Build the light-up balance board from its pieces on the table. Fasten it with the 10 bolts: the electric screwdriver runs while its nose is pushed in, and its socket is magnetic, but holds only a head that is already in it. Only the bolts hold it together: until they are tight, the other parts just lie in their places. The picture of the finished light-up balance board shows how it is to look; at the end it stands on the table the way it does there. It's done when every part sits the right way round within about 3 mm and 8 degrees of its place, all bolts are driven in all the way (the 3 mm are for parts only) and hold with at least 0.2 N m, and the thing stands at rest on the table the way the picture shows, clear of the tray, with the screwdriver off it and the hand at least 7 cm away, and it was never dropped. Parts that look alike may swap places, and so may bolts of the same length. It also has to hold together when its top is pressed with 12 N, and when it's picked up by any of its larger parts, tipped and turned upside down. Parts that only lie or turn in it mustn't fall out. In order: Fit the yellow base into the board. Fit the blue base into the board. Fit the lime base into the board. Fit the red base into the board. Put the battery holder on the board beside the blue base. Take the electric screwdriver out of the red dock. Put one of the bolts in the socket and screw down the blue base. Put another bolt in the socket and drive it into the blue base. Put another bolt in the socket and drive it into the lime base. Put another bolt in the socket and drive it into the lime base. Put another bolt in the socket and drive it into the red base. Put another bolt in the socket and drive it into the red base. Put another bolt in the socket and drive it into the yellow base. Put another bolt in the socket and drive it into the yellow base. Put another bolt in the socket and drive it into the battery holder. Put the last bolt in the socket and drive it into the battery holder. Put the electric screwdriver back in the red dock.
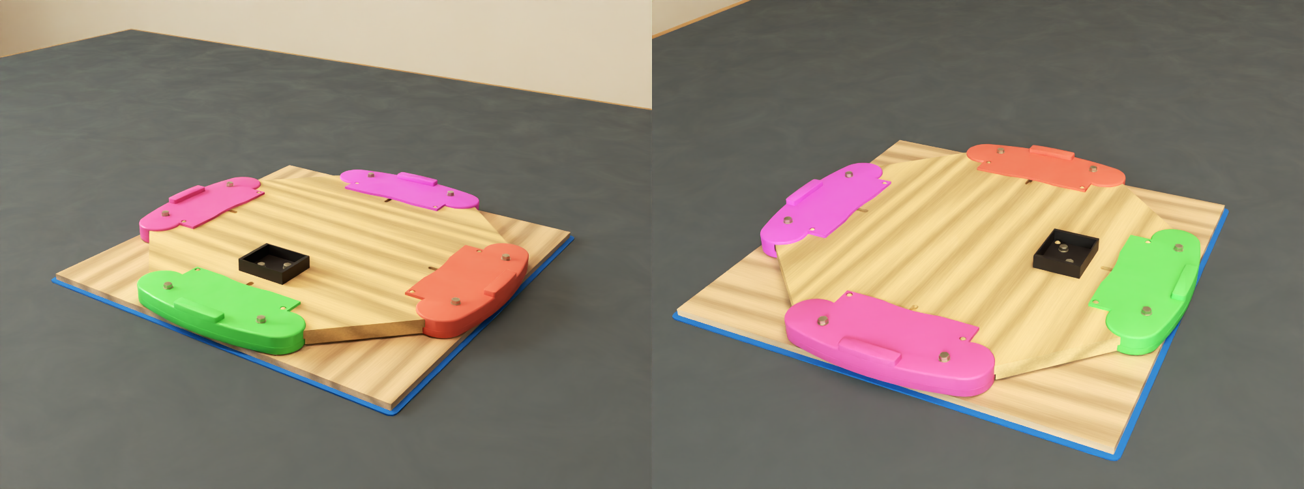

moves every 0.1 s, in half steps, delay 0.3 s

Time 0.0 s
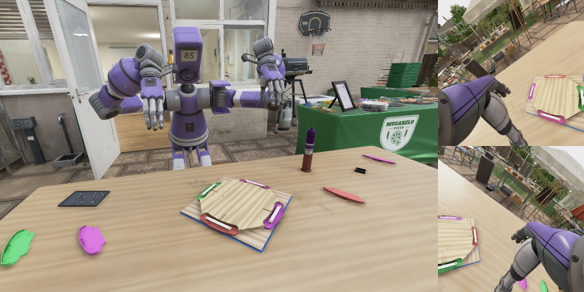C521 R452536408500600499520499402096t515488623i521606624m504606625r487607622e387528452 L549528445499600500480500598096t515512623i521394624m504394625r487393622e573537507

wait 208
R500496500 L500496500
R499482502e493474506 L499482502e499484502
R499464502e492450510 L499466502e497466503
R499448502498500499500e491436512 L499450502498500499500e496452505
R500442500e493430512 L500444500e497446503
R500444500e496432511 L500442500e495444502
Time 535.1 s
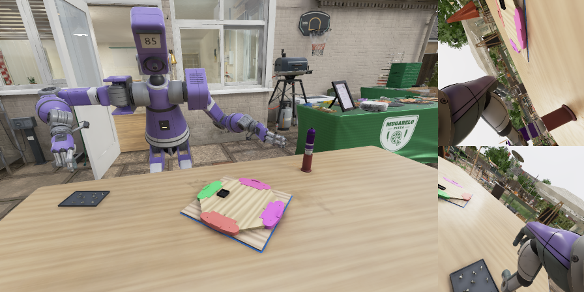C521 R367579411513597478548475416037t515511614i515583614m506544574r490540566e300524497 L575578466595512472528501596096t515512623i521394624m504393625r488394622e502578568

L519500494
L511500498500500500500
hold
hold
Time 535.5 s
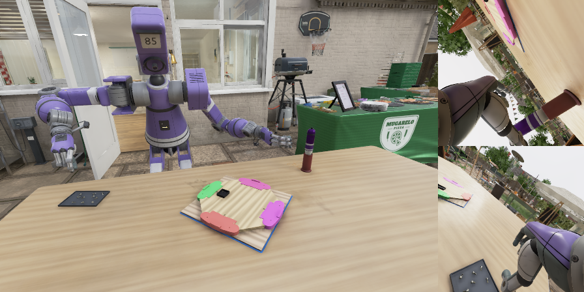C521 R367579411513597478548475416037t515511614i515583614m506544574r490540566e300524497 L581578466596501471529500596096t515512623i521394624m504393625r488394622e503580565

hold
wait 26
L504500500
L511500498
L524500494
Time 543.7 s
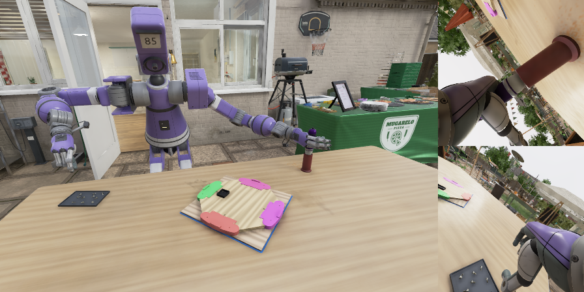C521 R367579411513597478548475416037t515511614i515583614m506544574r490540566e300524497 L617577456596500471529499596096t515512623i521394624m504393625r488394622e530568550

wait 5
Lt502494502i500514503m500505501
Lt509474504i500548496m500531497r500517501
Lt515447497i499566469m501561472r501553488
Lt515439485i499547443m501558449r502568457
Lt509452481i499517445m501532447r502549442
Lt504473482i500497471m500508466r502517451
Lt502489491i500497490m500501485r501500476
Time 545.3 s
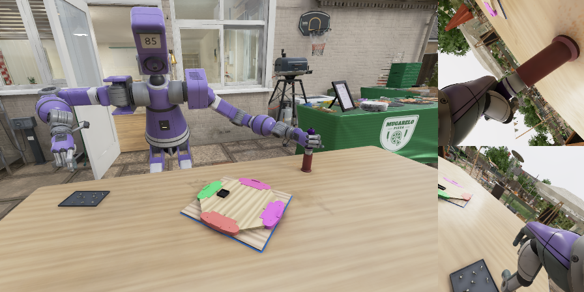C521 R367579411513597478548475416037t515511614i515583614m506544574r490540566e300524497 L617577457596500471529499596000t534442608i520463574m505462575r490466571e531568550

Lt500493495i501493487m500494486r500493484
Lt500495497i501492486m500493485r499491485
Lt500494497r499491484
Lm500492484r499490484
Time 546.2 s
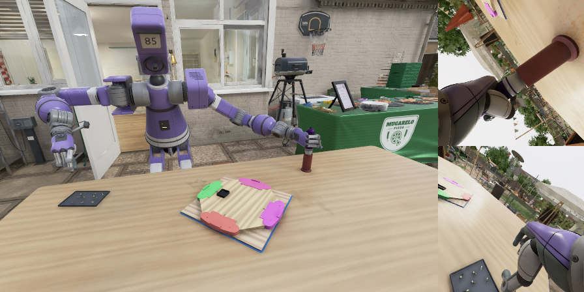C521 R367579411513597478548475416037t515511614i515583614m506544574r490540566e300524497 L617577457595500470530499595000t535437603i520464572m505464573r490467568e531567550

Lt499491495m500492482r500490482
hold
Lt498490494i501492485
Lr499490482
Lt498490493i501492484m500492482r499490481
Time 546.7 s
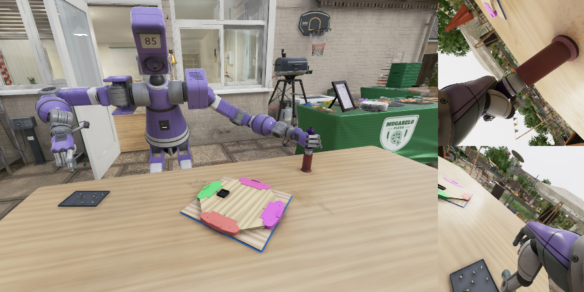C521 R367579411513597478548475416037t515511614i515583614m506544574r490540566e300524497 L617577457595500470530499595000t535437603i520464572m505464572r491468568e531567550

Lt498489493
Lr500490481
Lt498489493
Lt498489492i501492484
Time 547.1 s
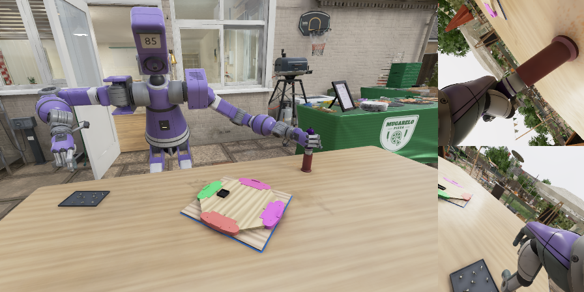C521 R367579411513597478548475416037t515511614i515583614m506544574r490540566e300524497 L617577457595501470530499595000t535436603i520464572m505465571r491469567e531567550

Lt498488492m501491482
hold
Lt498488492
hold
Lt498488491
hold
Lm500491481
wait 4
Lt498489493
Li502493483
hold
Lr500489481
Lm500491482
Lt497489493
hold
hold
hold
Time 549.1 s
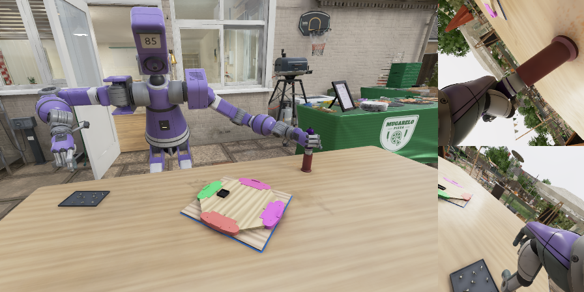C521 R367579411513597478548475416037t515511614i515583614m506544574r490540566e300524497 L617577457595501470530499595000t535436603i520465571m506465571r491469566e531567550

Li501492483
hold
hold
hold
hold
Lt497489493
Lr499489482
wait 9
Lt498489493
hold
hold
Lr500489482
hold
hold
hold
Lm501491483
hold
Lt498490493
hold
L501496498
L499492497m500491483
L498482499t498490494
L500468500
L500452500497500501500
L500440500
L500432500
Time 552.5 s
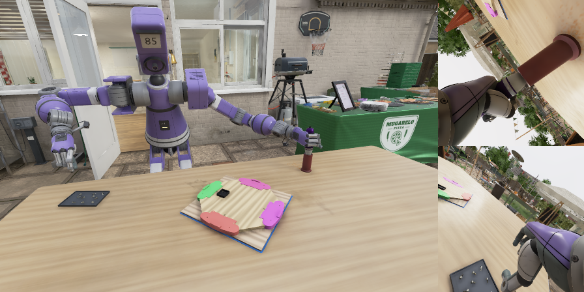C521 R367579411513597478548475416037t515511614i515583614m506544574r490540566e300524497 L617575457595500470530499595000t535436603i520465571m506465571r491469566e531567550

L498428499
L498430499
L499438502
L502452501t499490494
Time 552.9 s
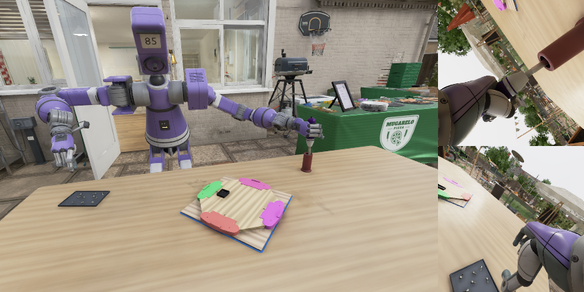C521 R367579411513597478548475416037t515511614i515583614m506544574r490540566e300524497 L617561457595500470530500595000t535436603i520465571m506465571r491469566e535558554

L503466499
L503482499
L500492500
Lr499489483
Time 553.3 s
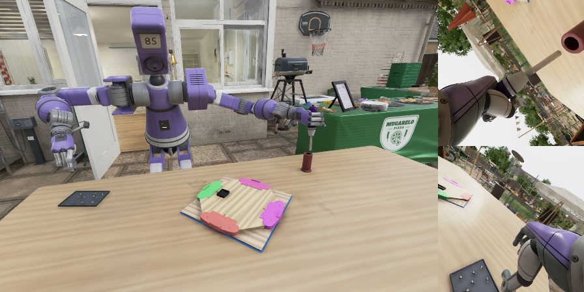C521 R367579411513597478548475416037t515511614i515583614m506544574r490540566e300524497 L617551457595500470530500595000t536436603i520465571m506465571r491469566e537551555

Lt498490493
hold
hold
L500498500501500503500
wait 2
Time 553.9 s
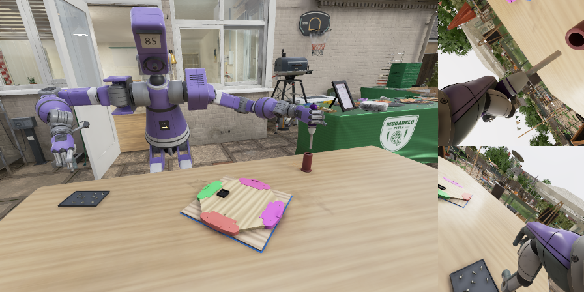C521 R367579411513597478548475416037t515511614i515583614m506544574r490540566e300524497 L617550457595500470530500595000t536436603i520465571m506465571r491469566e537551555

Lt498490494i501492484
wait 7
Lm499490483
hold
hold
hold
hold
Lm500490483
hold
hold
hold
hold
Lm501490484
hold
hold
hold
hold
hold
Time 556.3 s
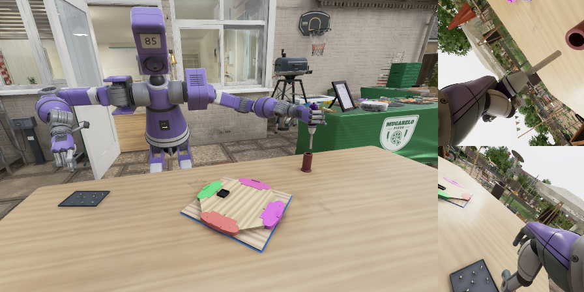C521 R367579411513597478548475416037t515511614i515583614m506544574r490540566e300524497 L617550457595501470530500595000t536436603i520465571m505465571r491469566e538550556

hold
hold
Li502492484
Lm500491483
hold
hold
hold
hold
Li501492484
hold
hold
Lt497489493
hold
hold
hold
hold
hold
hold
hold
Lm499491483
hold
hold
Lt498490493
Lm500491483
hold
Li501492485
hold
hold
Lr500489484
Lm501491483
hold
hold
hold
hold
hold
hold
Lm500491483
Lt499490494
hold
hold
hold
Lr499489483
hold
hold
Lt498490494
hold
Li502492485
hold
hold
Lt497490493
hold
hold
Li501492485
hold
hold
hold
Lm499491483
hold
hold
Lm500491483
hold
hold
hold
hold
hold
hold
hold
hold
hold
Lm501491483
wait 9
Lm500491483
hold
hold
hold
hold
Lt498490494
hold
hold
hold
hold
hold
hold
hold
Lm499491482 B498497500
B494490500
B489481500
B485474500
B482469500
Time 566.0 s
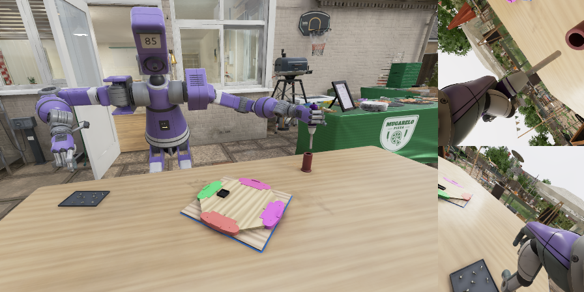C521 R367579411513597478548475416037t515511614i515583614m506544574r490540566e298524497 L617551457595501470530500595000t536436603i520465571m505465571r491469566e536550556

L497498501m500491483 B481467500
B482470500
B484475500
B489482500
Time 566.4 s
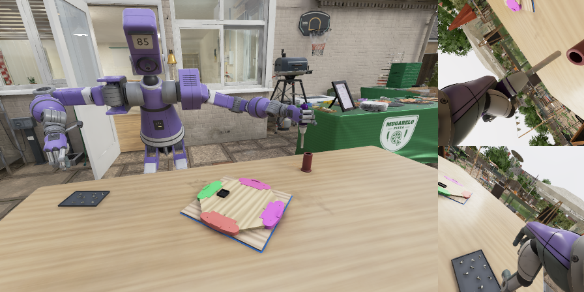C521 R354579416513597478548475416037t515511614i515583614m506544574r490540566e286524502 L605550461595500470530500595000t536436603i520465571m505465571r491469566e523550561

B494490500
Lm501491483
hold
hold
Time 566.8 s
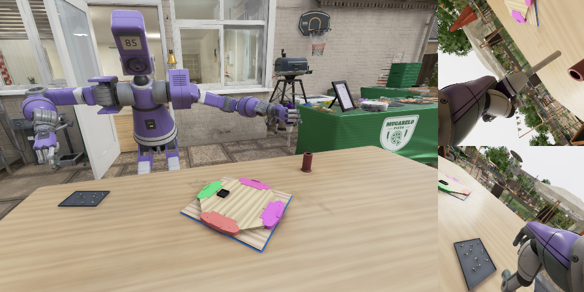C521 R343579420513597478548475416037t515511614i515583614m506544574r490540566e277524506 L594550466595500470530500595000t536436603i520465571m505465571r491469566e514550564

hold
hold
hold
hold
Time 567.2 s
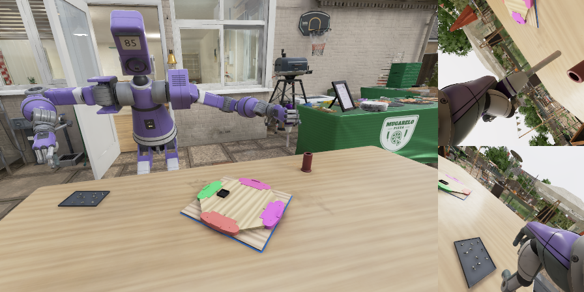C521 R344579420513597478548475416037t515511614i515583614m506544574r490540566e277524505 L594551465595501470530500595000t536436603i520465571m506465571r491469566e514550564

Lt499490493m500491483
hold
hold
hold
hold
hold
Lt498490494
hold
hold
Lt497490494
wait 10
Lm499491483
hold
hold
hold
L491500496501502503500
L476502489500502504500
L455506477501504509500m500490483
L434510467501508513500t498490493
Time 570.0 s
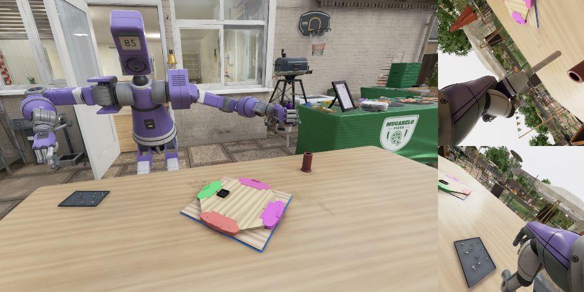C521 R344579420513597478548475416037t515511614i515583614m506544574r490540566e277524505 L594550465595501470530500595000t536436603i520465571m505465571r491469566e514550564

L417514458503510516500
Rt500500499i500500499 L406514454502510518500
Rt501506493i501494493 L409514453501510520500m501490483
R501502498t502511493i502489493 L413514452502512518500
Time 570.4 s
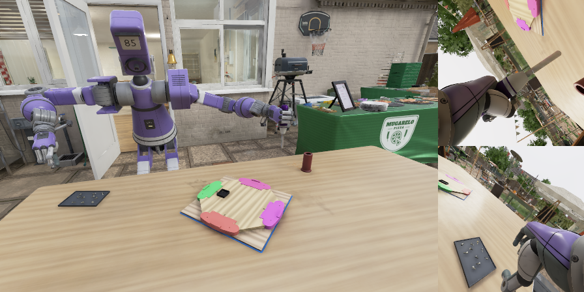C521 R344579420513597478548475416037t515511614i515583614m506544574r490540566e277524505 L583552460594507466534501594000t536436603i520465571m505465571r491469566e513552565

R508516490503496503500t502511494i502489495 L413516452502512518500
R517534478508490507500t501510498i501491499 L409518453502512518500
R525556469514486509500t501509499i501489500 L409518453502512518500
R532572461517482513500t501507500i502489500 L410516455502510518500
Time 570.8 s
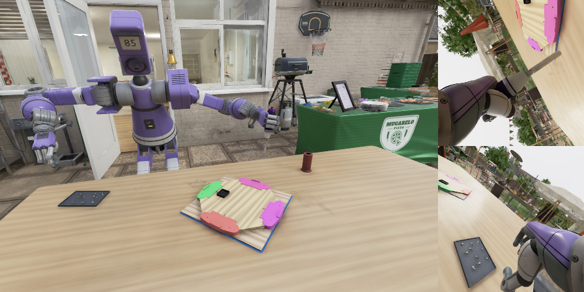C521 R344579420513597479548475416025t516519607i516574608m506544574r490540566e277525504 L565556450590518459541504591000t536436602i520465571m506465571r491469566e513554562

R536580456520480514500i501495500 L410516455502510518500
R537578454518480513500t500505500i500496500 L411518452502512518500
R531562463515484512500t500502500i500499500 L409518451501512520500
R520540475509488510500t500498499i501495498m500500499r500500499 L411516452501512520500t498491494m500490484
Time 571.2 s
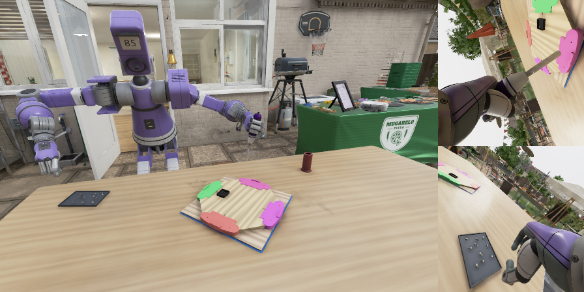C521 R349592413507599490559488420009t517529606i518562608m506544574r490540566e281527485 L546560440584528453546509588000t536436602i520465571m506465571r491469566e515558556

R509518488t500501498i501492497m500500497r500500497 L412514454502512518500e507512447
Rt501506497i502490496 L409516453502512518500
R499502497500500500500i501493497m500500497r500500497 L407514452502512518500
Rt501506498m500500497r500500497 L409514453504512518500
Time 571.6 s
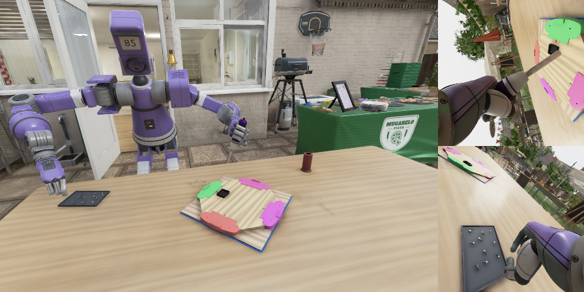C521 R354603407499600500568500426005t518531606i519559607m506544574r490540566e287530472 L528565429576538447552514584000t536436602i520465571m506465571r491469566e517560545

Rt499499502i498508504m500500502r500500503 L413514452504512518500
Rt499498503m500500502 L411516452501512520500
L409514451501512520500
Rm500500502 L412512454502512518500
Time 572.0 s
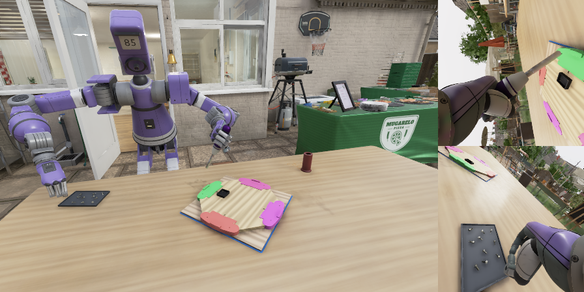C521 R354604406499600500568501427000t518537603i520551604m506544570r490540562e287530472 L511568420568546443555519581000t536436602i520465571m506465571r491469566e516564535

L412514454502512518500
Rm500500502 L409518451502512518500
L409518451502512518500
L413516452502512518500
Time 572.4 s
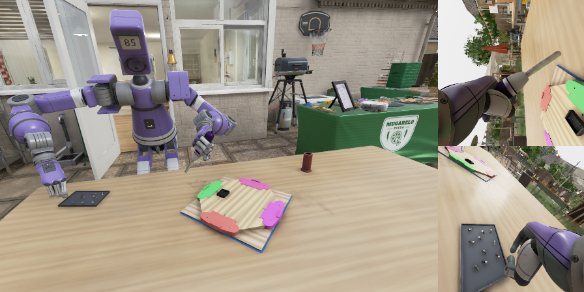C521 R354604406499600500568500427001t518535606i518559608m506544573r490540566e287530472 L490572409556556438559526576000t536436602i520465571m506465571r491469566e508575518

L411516452502512518500
L408518450501512520500
L409518453502512518500
L416514458503510516500
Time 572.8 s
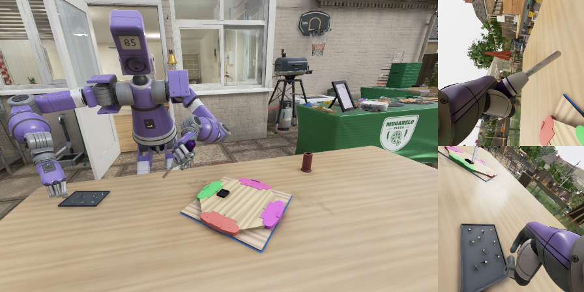C521 R354604406499600500568500427001t518535606i518559608m507543574r490540566e287530472 L471576398544562435562532572000t536435602i520465571m506465571r491469566e497582505

L432510466501508513500
L450508475500506511500m499490484
L473506488499504508500
L489502496500502504500
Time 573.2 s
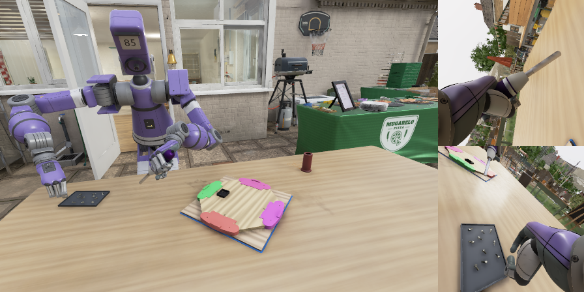C521 R354604406499600500568500427001t518535606i518559608m507543574r490540566e287530472 L452580388532567433563538568000t536435602i520465571m506465571r491469566e485585495

L498500499m500490484
hold
hold
hold
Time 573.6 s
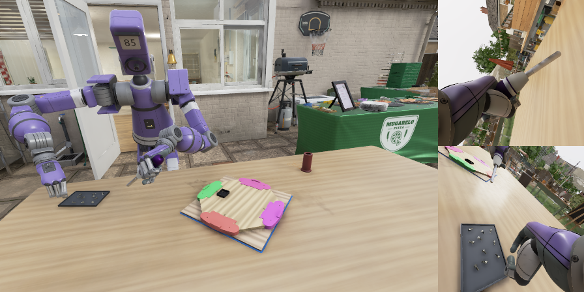C521 R354604406499600500568500427001t518535606i518559608m507543574r490540566e287530472 L447581385527568432563541566000t536435602i520465571m505465570r491469566e483586494

hold
hold
hold
Lr499488484
Lm501490484
hold
hold
hold
Lt497491495
hold
hold
hold
Li502492485r499488485
Lt498490494m500490485
hold
hold
hold
hold
hold
Lt498490493
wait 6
